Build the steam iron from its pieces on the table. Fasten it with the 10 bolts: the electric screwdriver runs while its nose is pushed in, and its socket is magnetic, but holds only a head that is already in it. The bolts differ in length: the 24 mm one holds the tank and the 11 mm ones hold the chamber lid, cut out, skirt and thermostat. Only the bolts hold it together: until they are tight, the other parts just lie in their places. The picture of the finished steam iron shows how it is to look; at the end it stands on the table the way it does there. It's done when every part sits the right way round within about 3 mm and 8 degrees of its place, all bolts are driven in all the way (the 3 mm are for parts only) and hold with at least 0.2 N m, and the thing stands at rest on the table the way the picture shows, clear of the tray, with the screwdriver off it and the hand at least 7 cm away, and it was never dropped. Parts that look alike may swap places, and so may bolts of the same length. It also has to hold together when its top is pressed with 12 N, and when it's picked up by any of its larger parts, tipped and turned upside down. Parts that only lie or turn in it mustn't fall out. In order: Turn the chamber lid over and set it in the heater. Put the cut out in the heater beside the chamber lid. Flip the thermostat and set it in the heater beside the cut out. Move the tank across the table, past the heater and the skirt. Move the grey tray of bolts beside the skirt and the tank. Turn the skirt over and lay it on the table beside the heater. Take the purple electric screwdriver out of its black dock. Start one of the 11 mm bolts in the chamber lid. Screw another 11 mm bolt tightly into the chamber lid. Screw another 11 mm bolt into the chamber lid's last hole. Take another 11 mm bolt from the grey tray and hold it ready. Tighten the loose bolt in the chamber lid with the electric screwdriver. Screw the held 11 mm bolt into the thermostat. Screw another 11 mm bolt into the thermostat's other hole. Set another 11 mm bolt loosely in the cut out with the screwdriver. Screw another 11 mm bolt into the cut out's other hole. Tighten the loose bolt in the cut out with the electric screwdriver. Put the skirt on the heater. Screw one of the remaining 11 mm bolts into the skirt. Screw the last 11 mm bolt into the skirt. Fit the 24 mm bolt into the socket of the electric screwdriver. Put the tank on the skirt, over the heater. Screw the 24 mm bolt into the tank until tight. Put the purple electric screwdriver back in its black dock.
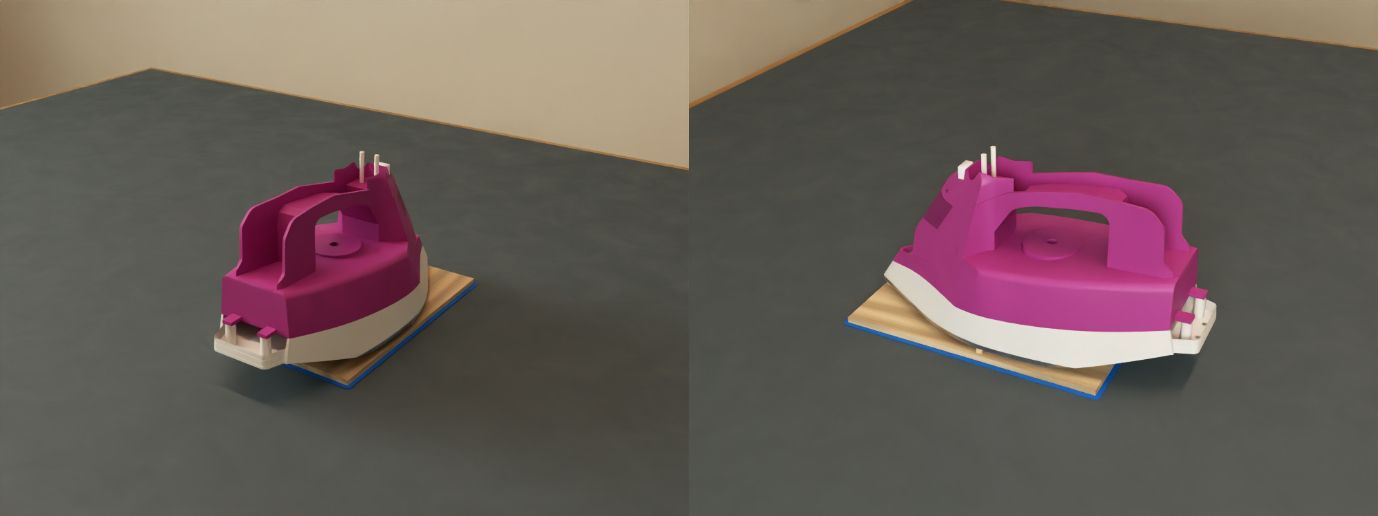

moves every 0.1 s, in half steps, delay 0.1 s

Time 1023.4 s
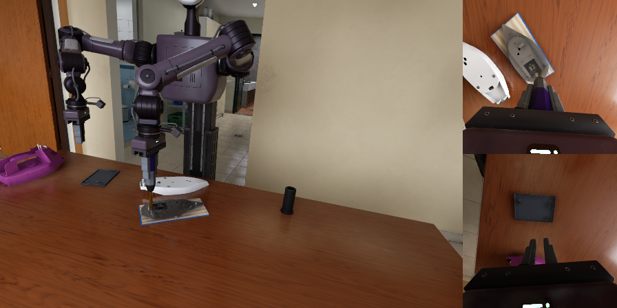C518 R359581495500600500515500401016e328485556 L444585438500600500472500404029e504479466

L502506502
hold
hold
hold
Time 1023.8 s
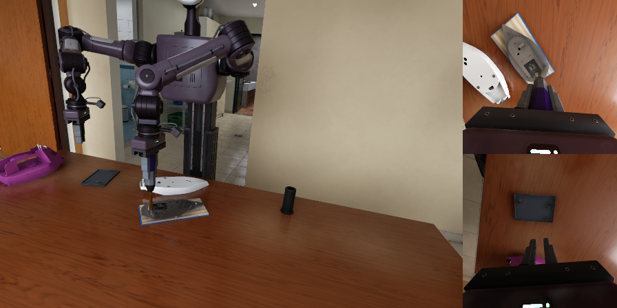C518 R359581495500600500515500401016e328485556 L444585438500600500472500404029e503479466

hold
hold
L503502504
L504492503
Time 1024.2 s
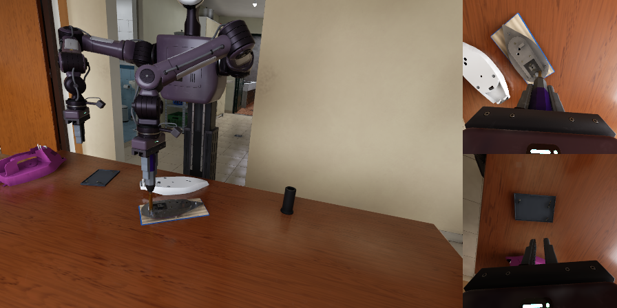C518 R359581495500600500515500401016e328485556 L444585438500600500472500404029e503479466

L504482501
L502474502
L499466508
L493474523
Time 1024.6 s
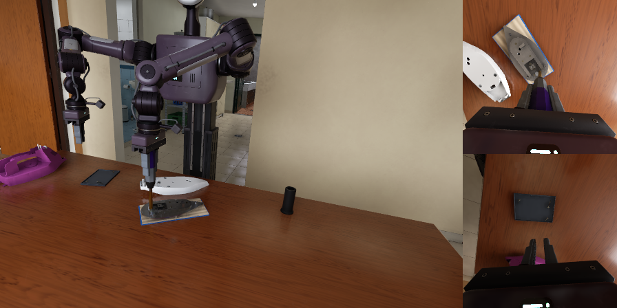C518 R359581495500600500515500401016e328485556 L444581438500600500472500404029e505477467

L492486529
L493494525e490494503
L496498517
hold
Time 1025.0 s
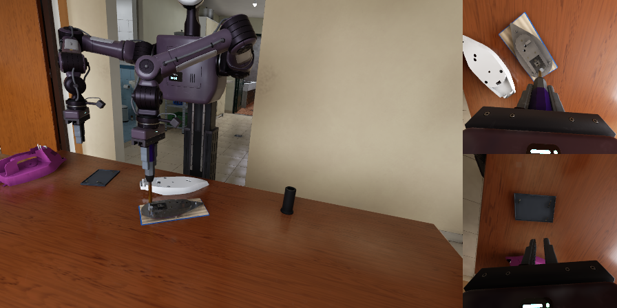C518 R359581495500600500515500401016e328486557 L442579443500600500472500404029e505475467

L501498504
hold
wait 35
L504504501
L504510501
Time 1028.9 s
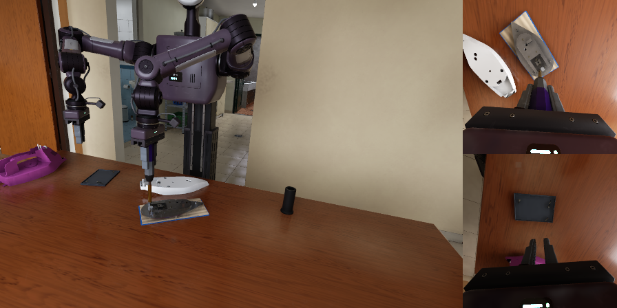C518 R359581495500600500515500401016e328486557 L442579443500600500472500404029e504475467

L502512502
L502510502
L502508502
L502504502
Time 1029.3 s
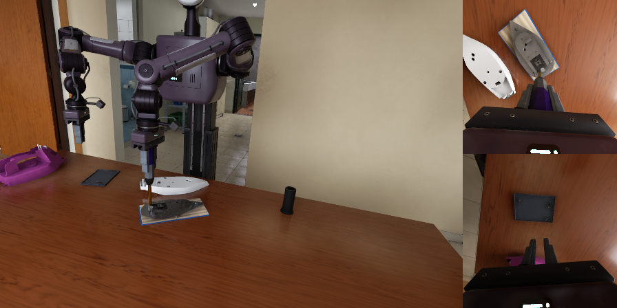C518 R359581495500600500515500401016e328486557 L442582443500600500472500404029e504477467

L502502502
L502504502
L502506502
L502508502
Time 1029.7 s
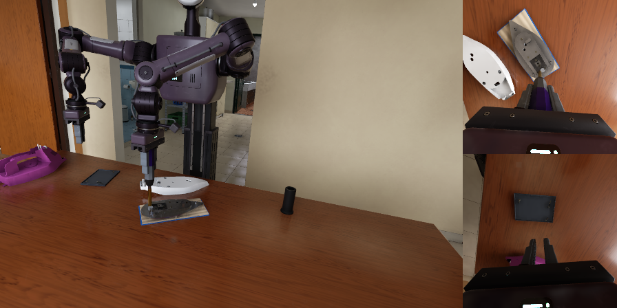C518 R359581495500600500515500401016e328486557 L442583443500600500472500404029e503477467

L502510502
L502510502
hold
L502506502
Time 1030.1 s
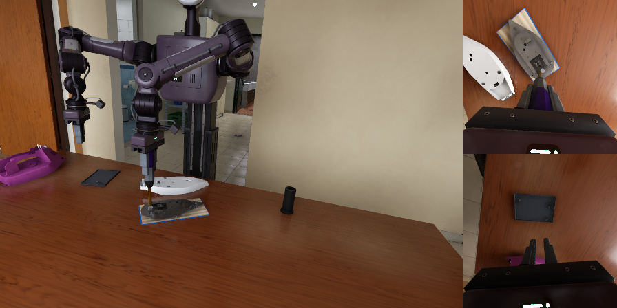C518 R359581495500600500515500401016e328486557 L442584443500600500472500404029e503478467

L504508501
hold
hold
hold
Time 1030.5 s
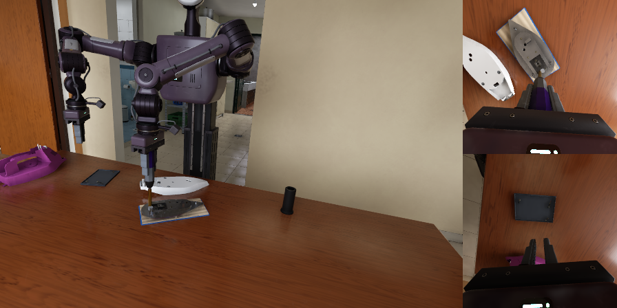C518 R359581495500600500515500401016e328486556 L442585443500600500472500404029e503478467

L502506502
hold
hold
hold
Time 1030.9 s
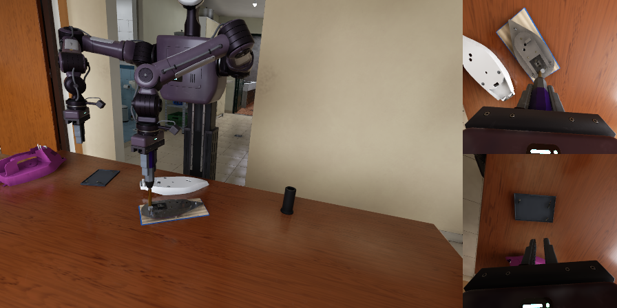C518 R359581495500600500515500401016e328486556 L442585443500600500472500404029e503478467

L502508502
hold
hold
hold
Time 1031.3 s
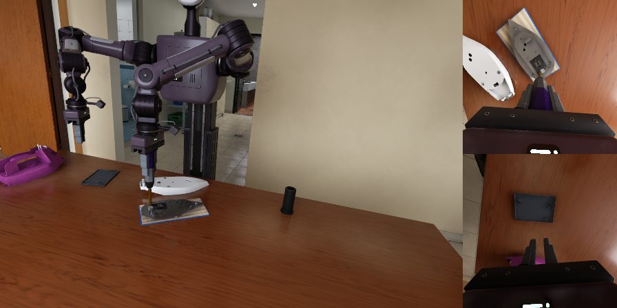C518 R359581495500600500515500401016e328486556 L442585443500600500472500404029e503478467

hold
hold
hold
hold
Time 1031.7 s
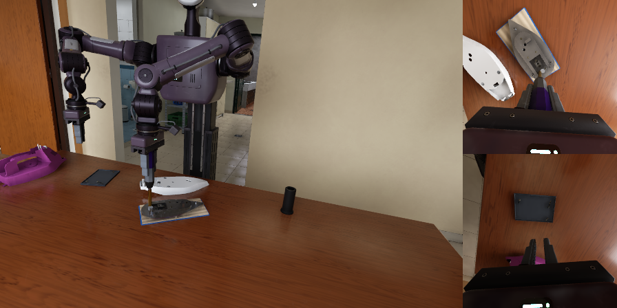C518 R359581495500600500515500401016e328486556 L442585443500600500472500404029e503478467

hold
hold
hold
hold
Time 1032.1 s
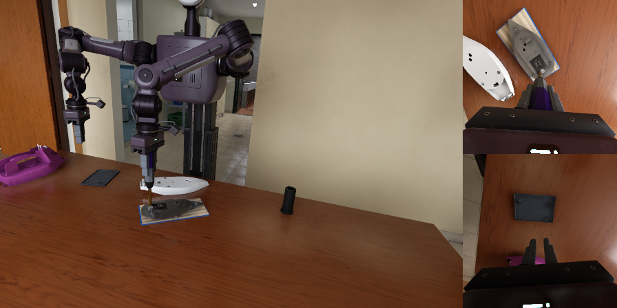C518 R359581495500600500515500401016e328486556 L442585443500600500472500404029e503479467

hold
hold
hold
hold
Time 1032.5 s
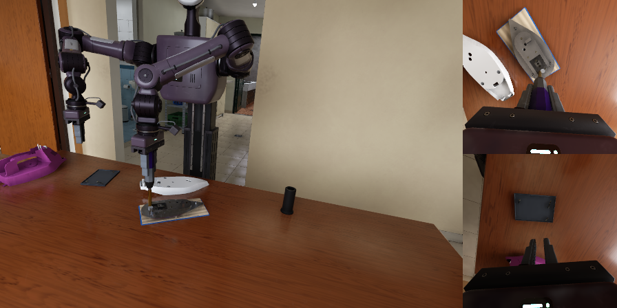C518 R359581495500600500515500401016e328486556 L442585443500600500472500404029e503479467

hold
hold
hold
hold
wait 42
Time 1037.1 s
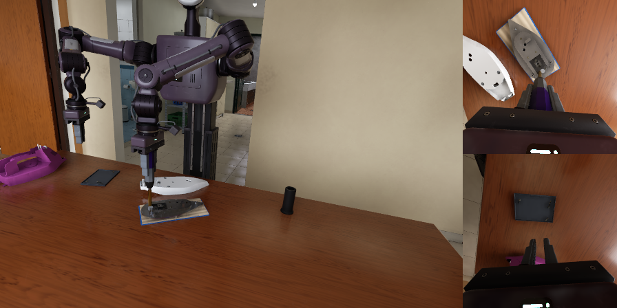C518 R359581495500600500515500401016e328486556 L442585443500600500472500404029e503479467

hold
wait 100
L503504504
L503494504
L502484502
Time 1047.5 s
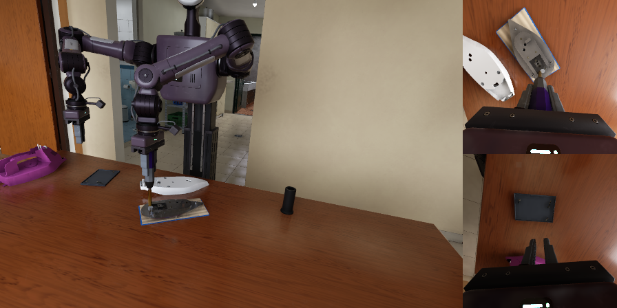C518 R359581495500600500515500401016e328486556 L442585443500600500472500404029e503478467

L502474502
L503462504
L503466506
L509474505
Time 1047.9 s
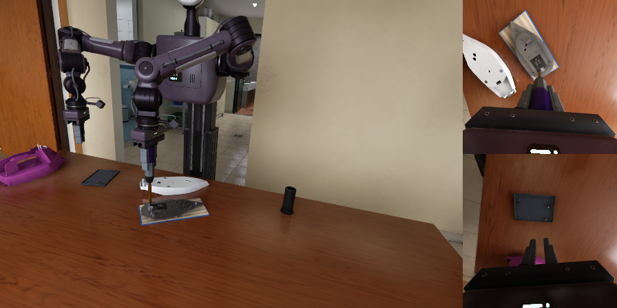C518 R359581495500600500515500401016e328486557 L442579443500600500472500404029e505476467

L527476504
L550476509e539478505
L574470512
L591462518
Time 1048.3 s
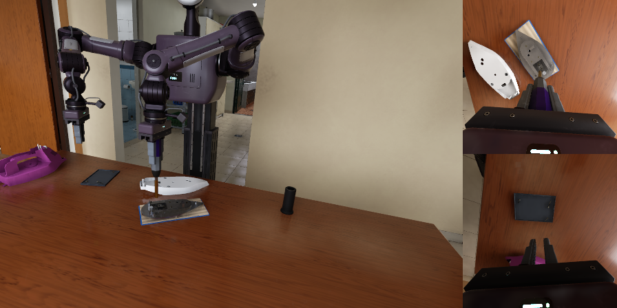C518 R359581495500600500515500401016e328486557 L449574445500600500472500404029e510472468

L601460519
L603460518e591476532
L604458520
L604456520
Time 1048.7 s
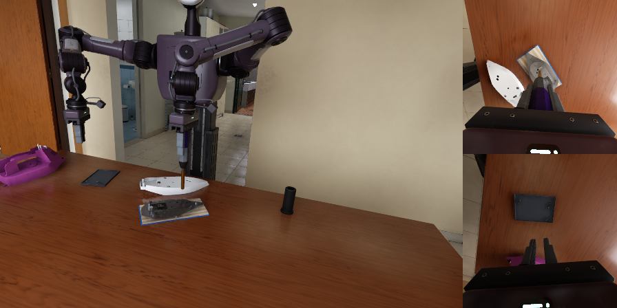C518 R360581495500600500515500401016e328485557 L471566448499600500472500404029e531466473

L605458518
L603460516e582500556
L593462516
L579468514
